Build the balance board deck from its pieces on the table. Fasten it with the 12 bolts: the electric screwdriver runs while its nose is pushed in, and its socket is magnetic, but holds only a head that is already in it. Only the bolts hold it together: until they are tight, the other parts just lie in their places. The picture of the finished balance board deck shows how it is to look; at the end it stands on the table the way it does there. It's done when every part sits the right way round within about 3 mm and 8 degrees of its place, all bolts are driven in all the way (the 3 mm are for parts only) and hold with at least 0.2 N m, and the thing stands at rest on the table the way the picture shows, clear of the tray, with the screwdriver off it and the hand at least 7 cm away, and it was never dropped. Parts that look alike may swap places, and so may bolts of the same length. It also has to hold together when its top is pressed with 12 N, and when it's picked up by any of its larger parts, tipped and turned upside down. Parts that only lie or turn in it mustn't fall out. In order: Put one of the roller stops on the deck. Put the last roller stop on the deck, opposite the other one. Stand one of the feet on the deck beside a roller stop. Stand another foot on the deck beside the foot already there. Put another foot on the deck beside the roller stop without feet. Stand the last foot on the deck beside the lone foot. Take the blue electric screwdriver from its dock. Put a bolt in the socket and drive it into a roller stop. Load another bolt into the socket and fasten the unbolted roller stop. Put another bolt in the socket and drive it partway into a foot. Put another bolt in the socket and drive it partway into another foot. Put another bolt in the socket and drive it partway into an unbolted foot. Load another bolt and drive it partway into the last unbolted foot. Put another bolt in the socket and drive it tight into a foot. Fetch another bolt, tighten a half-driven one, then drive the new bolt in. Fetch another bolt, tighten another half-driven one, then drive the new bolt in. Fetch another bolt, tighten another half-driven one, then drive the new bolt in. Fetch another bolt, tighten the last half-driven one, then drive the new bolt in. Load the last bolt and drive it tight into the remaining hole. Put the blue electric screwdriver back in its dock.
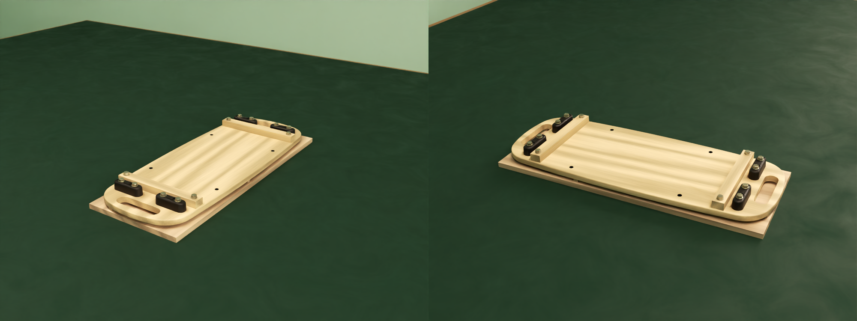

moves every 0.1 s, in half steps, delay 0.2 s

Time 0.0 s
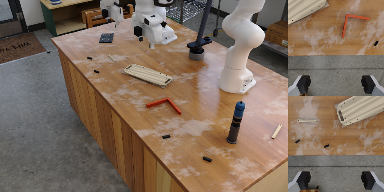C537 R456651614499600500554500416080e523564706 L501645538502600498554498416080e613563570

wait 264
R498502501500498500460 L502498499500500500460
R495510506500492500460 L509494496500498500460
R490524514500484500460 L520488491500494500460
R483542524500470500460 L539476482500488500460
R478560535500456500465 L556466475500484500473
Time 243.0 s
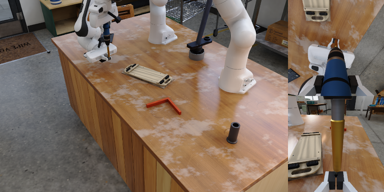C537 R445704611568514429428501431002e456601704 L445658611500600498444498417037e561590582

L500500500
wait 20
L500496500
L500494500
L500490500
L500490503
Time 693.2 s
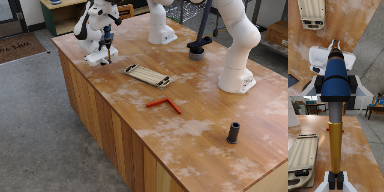C537 R447703601568515428427502431002e469599679 L447658601503600496443499418036e561588572

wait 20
L500502500
L500504500
L500506500
L500508500
L500508500
hold
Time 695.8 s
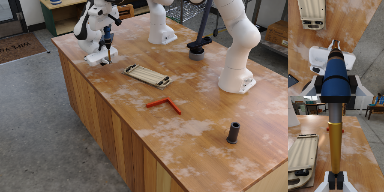C537 R447704601568515428427502431002e469599679 L447658601503600496443499418036e561588572

L501508502
hold
L500506500
L499504498
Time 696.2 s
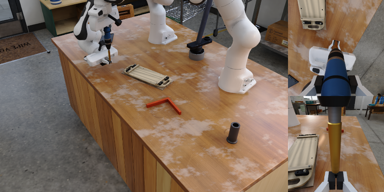C537 R447704601568515428427502431002e469599679 L447659601503600496443499418036e561589572

L499498498
L500496500
L500496500
L500496500
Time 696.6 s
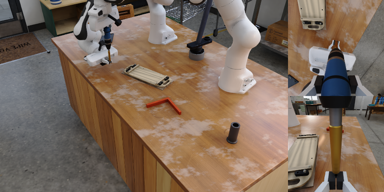C537 R447704600568515428427502431001e469599679 L447658601503600496443499418036e561589572

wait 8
L500496500
hold
hold
hold
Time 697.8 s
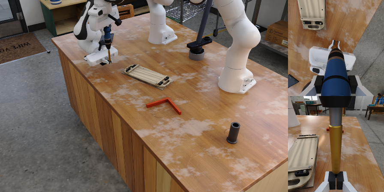C537 R447703600568514428427502431001e469599679 L447658601503600496443499418036e561588572

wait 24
R500502500500500500515
R500502500500500500513
hold
hold
hold
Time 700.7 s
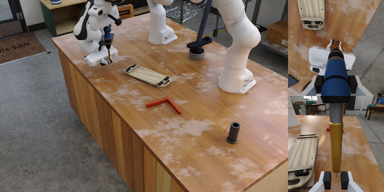C537 R447704601568514428427502431014e469599679 L447658601503600496443499418036e561588572

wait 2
R493500505 L500494500
R485500513500500500496 L502490499
R475502530503498505500 L508488501500498500500
R467502543507494507500 L518488504
R455502557515490514500 L535496512500496500500
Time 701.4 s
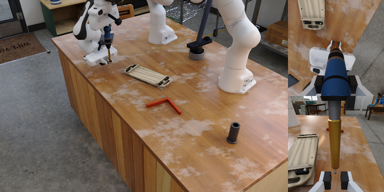C537 R446703602568514428427502431013e469599679 L447657601503600496443499418036e562588572

R447506570519486521500 L553506516500492500500
R440506577524484527500 L569520522499490498500
R437510584528480532500 L579530525499488498500
R434510584528478536500 L576538524499490498500
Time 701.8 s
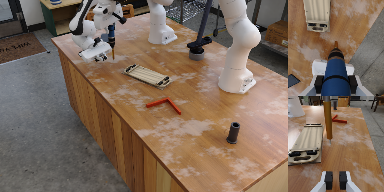C537 R437704613571528435432501427010e468597682 L454657603503600497446499416036e567582572

R434510586527476538500 L564538521499492498500
R440508592525470539500e514488495 L543536516499494498500
R445508595523464540500 L524532510500496500500
R452508598521456539500 L512526504
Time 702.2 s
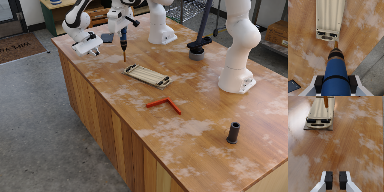C537 R423706632568556454444501417010e469594684 L470665608503600496453498412036e577575574

R455508603516450540500 L504518502
R460508602512444541500 L500510503
R461508601509440540500 L498504501
R471510597505438538500
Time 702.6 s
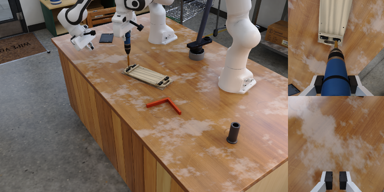C537 R412708653558580483471500404010e473591684 L473671610503600496454498411036e577575574

R479508591500436534500
R491506585495432528500
R500504576495430523500
R507504571494428519500
